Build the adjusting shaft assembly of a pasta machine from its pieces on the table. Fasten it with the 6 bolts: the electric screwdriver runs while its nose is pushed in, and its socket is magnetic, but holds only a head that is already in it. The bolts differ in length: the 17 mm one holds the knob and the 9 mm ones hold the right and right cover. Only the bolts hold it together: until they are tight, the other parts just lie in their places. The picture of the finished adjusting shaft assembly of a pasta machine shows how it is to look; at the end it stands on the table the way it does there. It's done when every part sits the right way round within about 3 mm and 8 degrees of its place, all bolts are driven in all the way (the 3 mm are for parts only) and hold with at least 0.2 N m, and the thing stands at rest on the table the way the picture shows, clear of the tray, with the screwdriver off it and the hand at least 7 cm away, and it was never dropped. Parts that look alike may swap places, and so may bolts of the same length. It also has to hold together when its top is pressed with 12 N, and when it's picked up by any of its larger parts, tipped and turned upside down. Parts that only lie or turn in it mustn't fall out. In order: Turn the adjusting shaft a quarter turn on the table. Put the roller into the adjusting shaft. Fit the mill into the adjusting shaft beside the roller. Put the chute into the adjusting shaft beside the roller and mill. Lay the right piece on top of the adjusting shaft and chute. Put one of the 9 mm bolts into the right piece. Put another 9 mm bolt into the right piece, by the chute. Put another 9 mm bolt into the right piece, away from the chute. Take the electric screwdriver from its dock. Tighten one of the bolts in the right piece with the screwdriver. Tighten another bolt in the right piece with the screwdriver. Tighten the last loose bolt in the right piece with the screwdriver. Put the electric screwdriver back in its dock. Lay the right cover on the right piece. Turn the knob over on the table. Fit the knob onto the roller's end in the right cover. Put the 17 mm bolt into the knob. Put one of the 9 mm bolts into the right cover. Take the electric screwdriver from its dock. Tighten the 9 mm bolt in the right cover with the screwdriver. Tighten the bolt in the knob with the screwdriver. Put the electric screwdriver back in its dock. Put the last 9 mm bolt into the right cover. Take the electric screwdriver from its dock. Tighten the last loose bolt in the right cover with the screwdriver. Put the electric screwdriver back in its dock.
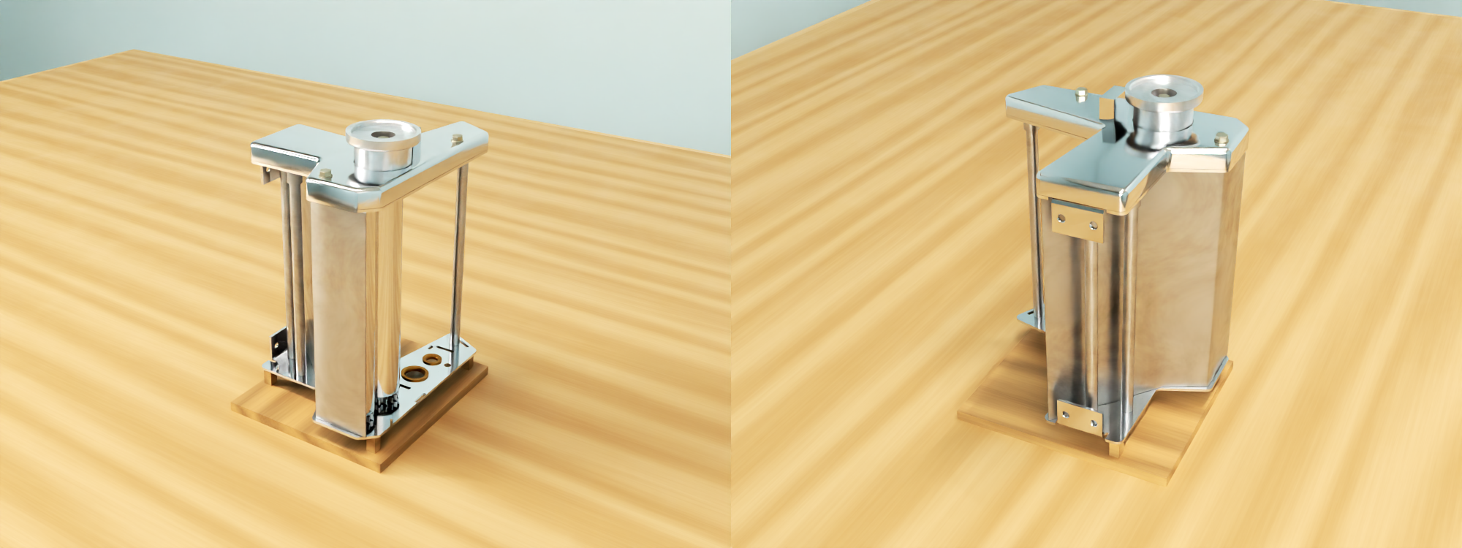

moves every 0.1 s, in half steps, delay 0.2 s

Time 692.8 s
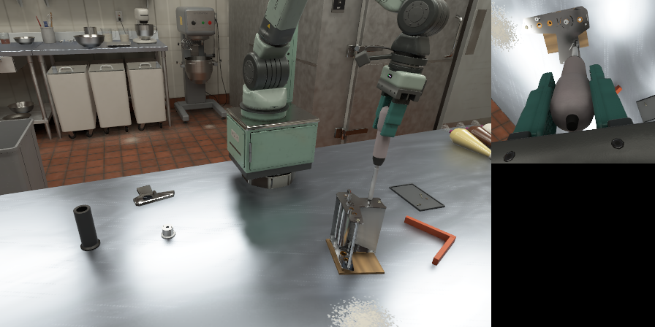C526 R578562419487599500497500600034e539468476

hold
hold
R500508500
hold
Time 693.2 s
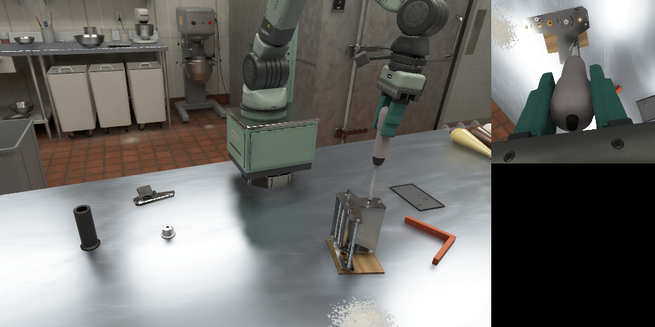C526 R578562419487599500497500600034e539468477

hold
hold
hold
hold
